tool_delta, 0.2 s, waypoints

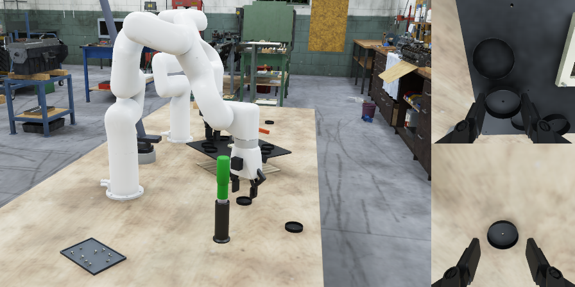R 104 548 1282, 0 100 0, 74 0 -67, 66. L -3 475 1678, 1 100 -1, 53 -1 -85, 51. Camera 596, 1 29 96, 100 -2 0

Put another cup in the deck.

R500500512500500500501 L501499507500500500491
